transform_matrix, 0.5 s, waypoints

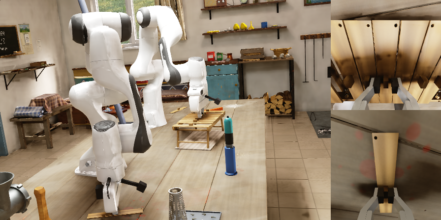R 236 -745 20, 0 0 -100, 28 -96 0, 7. L 399 48 130, 1 0 -100, -15 -99 0, 19. Camera 720 -1784 579, -26 94 -22, 97 24 -9
right matrix: 0.959 0.283 -0.001 0.236 0.283 -0.959 0.001 -0.745 -0.001 -0.001 -1.000 0.020; gripper: 0.007
left matrix: 0.989 -0.146 0.005 0.399 -0.146 -0.989 0.004 0.048 0.004 -0.004 -1.000 0.130; gripper: 0.019

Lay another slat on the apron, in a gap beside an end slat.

right matrix: 0.960 0.279 -0.001 0.243 0.279 -0.960 0.001 -0.737 -0.001 -0.001 -1.000 0.047; gripper: 0.000
left matrix: 0.995 -0.103 0.005 0.400 -0.103 -0.995 0.004 0.055 0.005 -0.004 -1.000 0.153
